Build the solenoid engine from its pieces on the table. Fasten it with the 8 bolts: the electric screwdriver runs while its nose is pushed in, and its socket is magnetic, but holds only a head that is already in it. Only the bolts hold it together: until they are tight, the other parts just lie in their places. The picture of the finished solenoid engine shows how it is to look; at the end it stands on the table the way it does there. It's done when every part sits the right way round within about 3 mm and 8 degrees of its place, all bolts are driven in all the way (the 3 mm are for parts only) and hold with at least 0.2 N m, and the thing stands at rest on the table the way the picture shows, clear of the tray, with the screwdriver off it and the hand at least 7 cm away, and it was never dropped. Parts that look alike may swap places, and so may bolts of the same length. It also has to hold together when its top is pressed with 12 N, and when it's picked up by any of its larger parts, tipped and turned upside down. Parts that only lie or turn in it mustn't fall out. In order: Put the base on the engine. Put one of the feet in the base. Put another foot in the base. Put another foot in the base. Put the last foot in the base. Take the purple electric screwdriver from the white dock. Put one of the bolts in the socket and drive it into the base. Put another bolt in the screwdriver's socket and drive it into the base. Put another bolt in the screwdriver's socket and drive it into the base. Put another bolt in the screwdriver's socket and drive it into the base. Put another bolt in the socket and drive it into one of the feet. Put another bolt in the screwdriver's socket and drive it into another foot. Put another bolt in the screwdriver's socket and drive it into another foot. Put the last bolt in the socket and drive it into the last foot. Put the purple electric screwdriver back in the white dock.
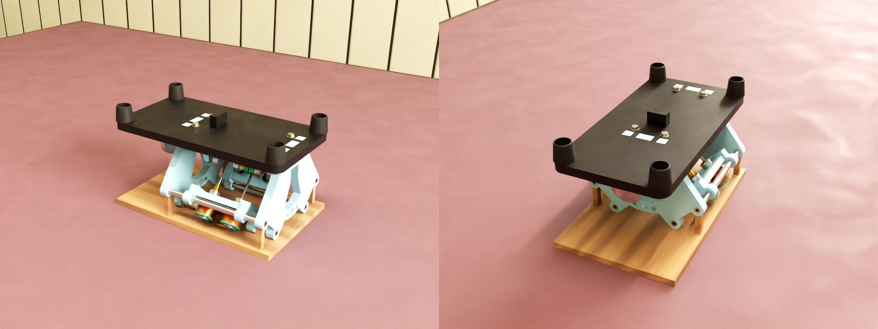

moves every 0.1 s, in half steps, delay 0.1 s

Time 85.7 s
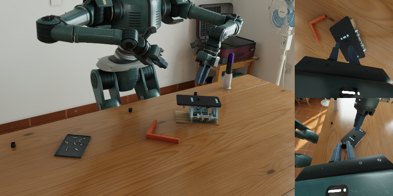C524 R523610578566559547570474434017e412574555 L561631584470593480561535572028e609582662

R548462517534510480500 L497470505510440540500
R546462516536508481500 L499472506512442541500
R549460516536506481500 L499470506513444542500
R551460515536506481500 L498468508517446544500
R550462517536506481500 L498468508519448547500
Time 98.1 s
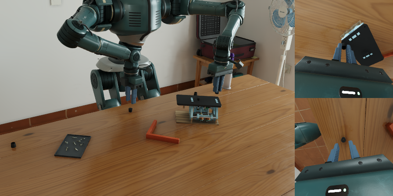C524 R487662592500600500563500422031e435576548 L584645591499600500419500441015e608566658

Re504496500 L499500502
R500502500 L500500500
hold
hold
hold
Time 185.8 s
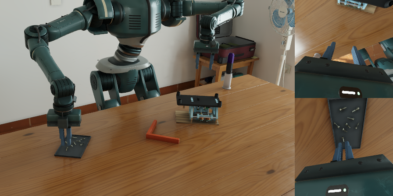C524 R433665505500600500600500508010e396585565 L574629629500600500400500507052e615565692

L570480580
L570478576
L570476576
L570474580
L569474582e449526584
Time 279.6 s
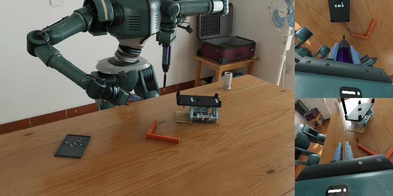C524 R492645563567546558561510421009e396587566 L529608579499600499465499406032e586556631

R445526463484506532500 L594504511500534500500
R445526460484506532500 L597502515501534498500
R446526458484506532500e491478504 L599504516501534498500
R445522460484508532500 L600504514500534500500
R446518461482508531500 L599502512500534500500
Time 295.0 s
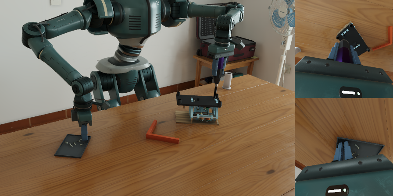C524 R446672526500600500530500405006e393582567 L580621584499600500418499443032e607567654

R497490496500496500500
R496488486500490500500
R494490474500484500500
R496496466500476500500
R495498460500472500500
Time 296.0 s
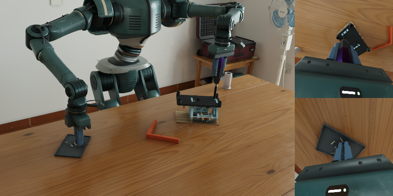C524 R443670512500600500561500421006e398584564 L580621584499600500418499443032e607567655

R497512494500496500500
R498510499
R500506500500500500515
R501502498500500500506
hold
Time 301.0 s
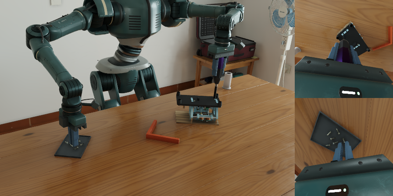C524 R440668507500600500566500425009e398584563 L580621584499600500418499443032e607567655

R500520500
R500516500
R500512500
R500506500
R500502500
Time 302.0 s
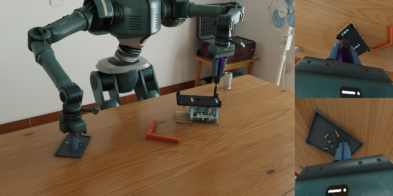C524 R440672507500600500567500425002e400586563 L580621584499600500418499443032e607567654

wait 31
L501500498
L501504498
L500508500
hold
L502508501498500499500
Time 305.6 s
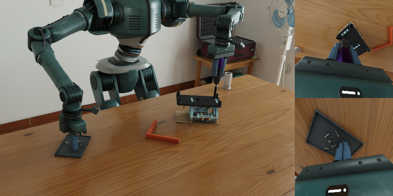C524 R440672507500600500567500425002e400586563 L580621584499600500418500443032e607567654

L503508499
L501510498
hold
hold
L502510501
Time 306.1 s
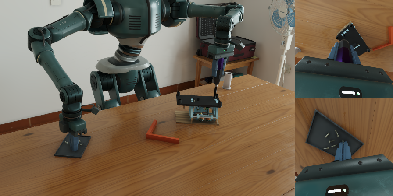C524 R440672507500600500567500425002e400586563 L580622584499600500418500443032e607567654

hold
hold
hold
hold
hold
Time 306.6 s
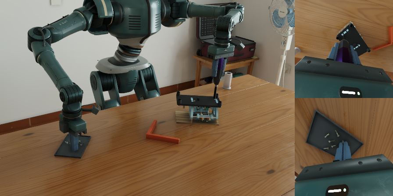C524 R440672507500600500567500425002e400586563 L580622584499600500418499443032e607567654

hold
hold
L501510498e500528500
R503496499e501494498
R503488499 Le502512501
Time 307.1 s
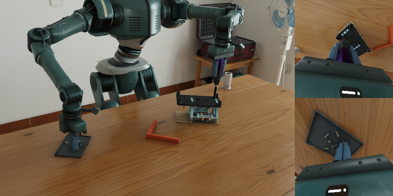C524 R440672508500600500567500425002e399586563 L580622584500600500418500443032e607570654

R510476503501500498500
R519466511505498496500
R539458517510496494500
R560460529517496491500 L503510499
R577468538522496485500
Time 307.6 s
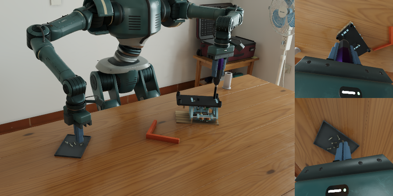C524 R446663511504600506568502427002e399583562 L580622584499600500418500443032e607571654

R588474547526494482500
R594478550527494481500 L501510498
R595478551527494481500
R595480551527494481500
R599480548525494480500e545512481 L502510501
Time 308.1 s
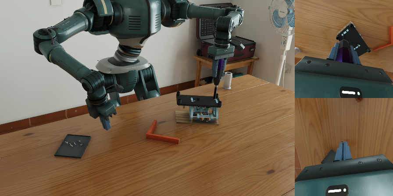C524 R471656524520593530573507432002e407586558 L580623584499600500418500443032e607571654

R600478547525494480500
R601476545526496478500
R599478548526496478500 L501512498
R598478550524496477500
R600480551523496479500
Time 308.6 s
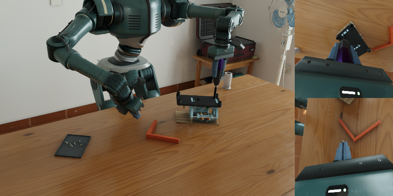C524 R499650537535578552578507437002e420591554 L580623584499600500418500443032e607571654

R600480551523496479500
R599476548524496477500
R597474547524496477500
R594474545524496477500
R589476545523498479500e561522506
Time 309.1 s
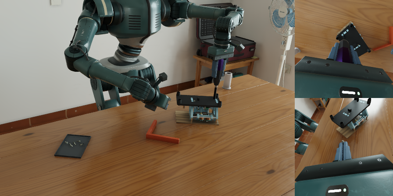C524 R526643551547554570581504442002e437599553 L580623584499600500418500443032e607571654

R583482544521498479500
R579492539520498481500 L503510499
R566506537515500485500
R550516537510500490500
R539522538
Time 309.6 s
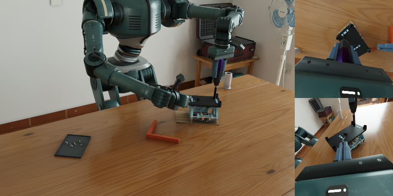C524 R547641563553533578583500444002e454606557 L580623584499600500418499443032e607571654

R532524536 L501510498
R527522533500500500500
R524518527
R515516518
R507516508 L502512501
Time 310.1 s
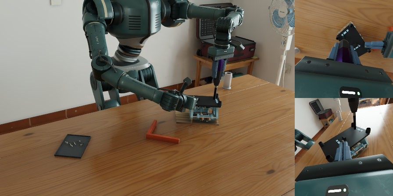C524 R555646572553531579583500444002e460611561 L580623584499600500418500443032e607571654

R503514504
R502510501 L501510498
R500508500 L501510498
R500510500
hold
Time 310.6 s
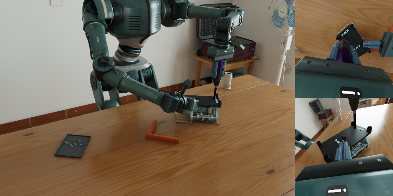C524 R556648573553530579583500444002e462612562 L580623584500600500418500443032e607571654

hold
hold
hold
hold
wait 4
L503512499
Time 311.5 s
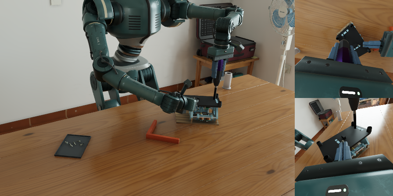C524 R556648573553530579583500444002e462612562 L580623584500600500418500443032e607571654

hold
hold
hold
hold
hold
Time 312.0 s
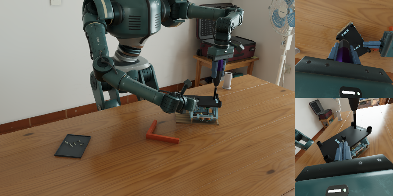C524 R556648573553530579583500444002e462612562 L580624584499600500418500443032e607571654

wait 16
L501510498
L501506498
L501500498
L503496499
L503484499
L501468498
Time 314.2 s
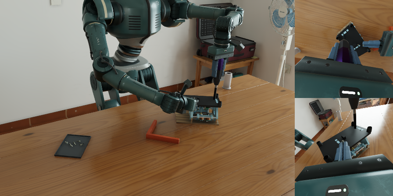C524 R556648573553529579583500444002e462612562 L580622584499600500418499443032e607571655

L489450496498504499500
L472448496500510500500
R498506499 L449456497502516501500
R497500498 L428466494500524500500
R489488487 L413474492500530500500
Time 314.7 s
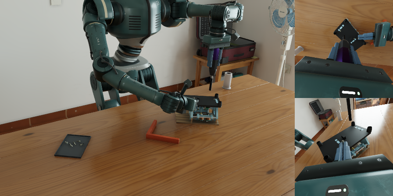C524 R555648573553530579583500444002e461612562 L569610583499600499411499454032e604565650

R481474473 L408478492501532498500
R472466473501502498500 L405480490500534500500
R461466476501504498500 L403480489499536502500
R446470490504506497500 L401480493500534500500
R434474507507510495500 L399478496500534500500
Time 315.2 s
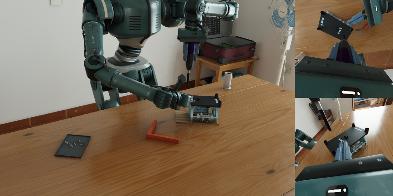C524 R546640567556529577581500442002e449609558 L543604581500600500401500485032e593561636

R424484517508514493500 L399476496500534500500
R416494524508514493500e385502514 L400480495500534500500
R413500529509516491500 L408488492500532500500
R414504530509516491500 L422496493499526502500
R423504528508514493500 L442508493499518502500
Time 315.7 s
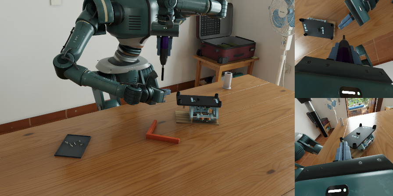C524 R525638573568520571572499431002e424610561 L519601580500600500401500514032e579558625

R434502523507512495500 L465518497500512500500
R454502518505508496500 L483520497
R473502512502504497500 L495516497
R487502507501502498500 L501508498
R495500502
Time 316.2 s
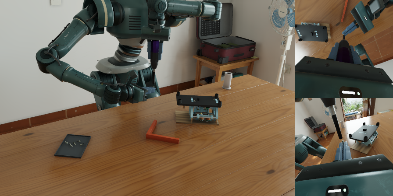C524 R512639578574514565566500425002e405608569 L512605578500600500402500521032e573560621

hold
R500500500
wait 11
L500500500
L498504499
L496506495
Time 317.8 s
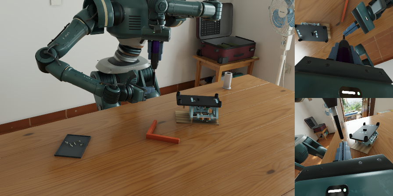C524 R511639578575514565566500425002e404607569 L512606578500600500402500521032e573561621

L497504496
L499504497500498500500
L501502498500482500500
L501502498500468500500
L501500498500462500500
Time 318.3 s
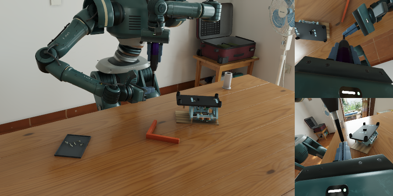C524 R511639578575514565566500425002e404607569 L511607578500600501401500512032e572561621

L500500500498460499500
L497500501498462499500
L497502498498462499500
L498502499500462500500
L500500500499462502500
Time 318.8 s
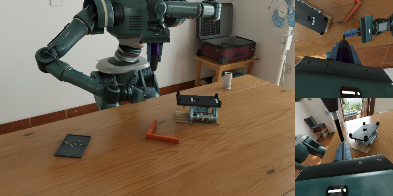C524 R511639578575515565566500425002e404607569 L511607578500600501404500471032e571560621

L502500501497462501500
L500500500498462499500
L500502500500462500500
L498502499499462502500
L501500498499462502500
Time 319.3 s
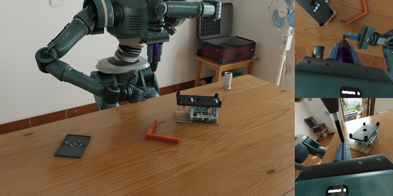C524 R511639578575514565566500425001e404607569 L511608578500600500421500438032e572559621

L501498498500462500500
L498500499498462499500
L498500499498462499500
L498500499500462500500
L500500500499462502500
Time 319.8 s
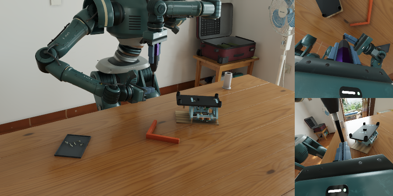C524 R511639578575514565566500425002e404607569 L511608578500600500446500416032e572558621

L500500500497462501500
L500500500498462499500
L500500500500462500500
L500502500500466500500
L502502501500480500500
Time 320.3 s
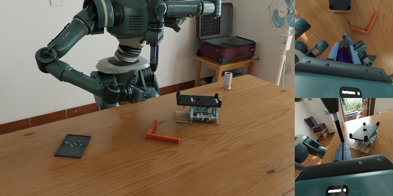C524 R511639578575515565566500425002e404607569 L511608578500600500483500401032e572557621

hold
L500500500
hold
hold
hold
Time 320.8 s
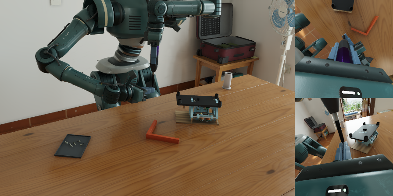C524 R511639578575515565566500425002e404607569 L511608578500600500485500401032e572557621

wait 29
R500498500501500498514
R500498500501500498508
hold
hold
hold
R500500500
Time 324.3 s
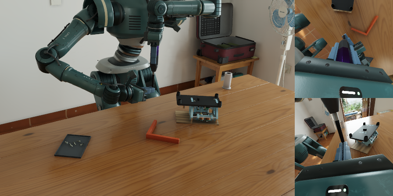C524 R512639578575514565566499425008e404607569 L511608578500600500485500401032e572557621

hold
hold
hold
R497502498
R492502493
R482502483496500503500
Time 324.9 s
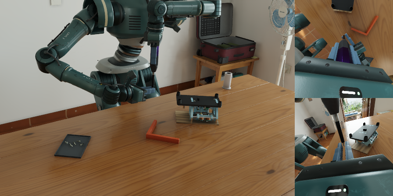C524 R511639577575514565566500425009e404607569 L511608578500600500485500401032e572557621

R471504474491500504500 L502496501
R459510463483498506500 L513498501500504500500
R449516456475496509500 L530500500500510500500
R443520450468494512500 L551502499500518500500
R440524451464492514500 L573504497500524500500
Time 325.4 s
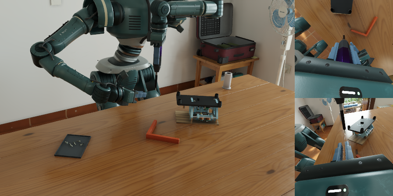C524 R499642567571532563568490427009e398600569 L517608578500600500477500403032e576558624

R441524449463492514500 L591504498500530500500
R441522446463492514500e483462497 L598502500500532500500
R441518446464490514500 L598498502500532500500
R441518446465488517500 L598496502500534500500
R442520444465488517500 L598500500500534500500
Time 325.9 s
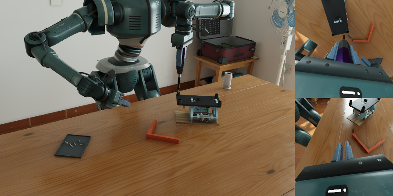C524 R484648553561558553575478438009e395592568 L541609577499600500452500412032e589560633

R442522447466486515500 L597504499500534500500
R441520446467484518500 L598504500500534500500
R441518446467484518500 L596504501498534499500
R440518448467484518500 L589508501499532497500
R440520448469484519500 L577514502501528498500
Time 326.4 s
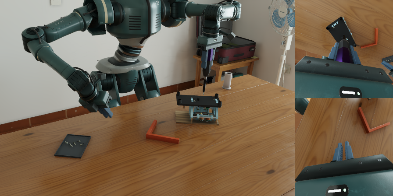C524 R465654537541584536588474460009e392587569 L571611577499600500425499434032e601564646

R438520447470482520500 L556520502500520500500
R435520448472482521500 L537522500500512500500
R435518448472482521500 L516518500500506500500
R435518448471480523500 L504514500
R436518446473480524500
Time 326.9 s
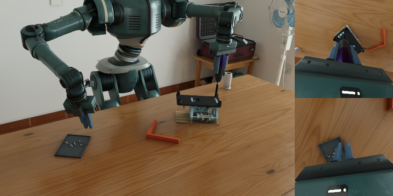C524 R449659524520596518597484481009e392585569 L580617577499600500418499443032e603566648

R441518446476482523500
R452520455480486519500
R462520465485490515500
R477516480492492509500
R490512494495496504500
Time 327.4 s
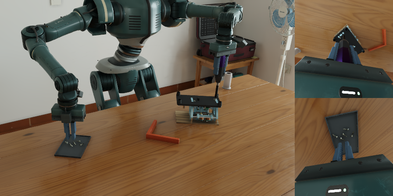C524 R436664512501600502600499496009e392586568 L580617577499600500418499443032e603567649

hold
hold
R500500500
hold
hold
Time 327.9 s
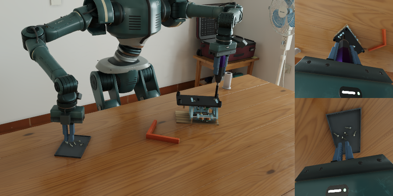C524 R435665511500600500600500497009e392586569 L580617577499600500418499443032e603567649

hold
hold
hold
hold
hold
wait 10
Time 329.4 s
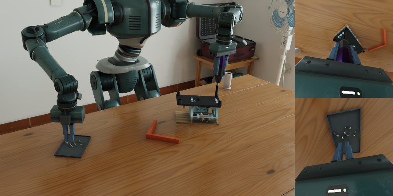C524 R435665511500600500600500497009e392586569 L580617577499600500418499443032e603567649

hold
hold
hold
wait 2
L500500500
L498502499
